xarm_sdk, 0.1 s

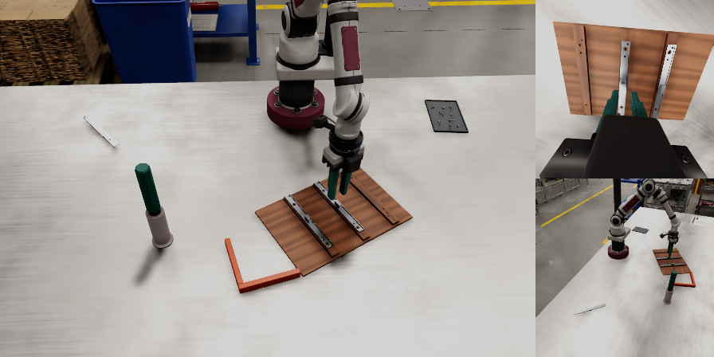R 388 65 825, 0 0 -100, 47 -89 0, 22. Camera 1082 -115 1591, -70 2 -72, 3 100 0
arm.set_servo_cartesian([388.2, 65.2, 825.0, 179.9, -0.3, 27.7])
arm.set_gripper_position(232)

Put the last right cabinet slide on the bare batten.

arm.set_servo_cartesian([388.8, 35.2, 860.0, 179.9, 0.2, 19.7])
arm.set_gripper_position(530)
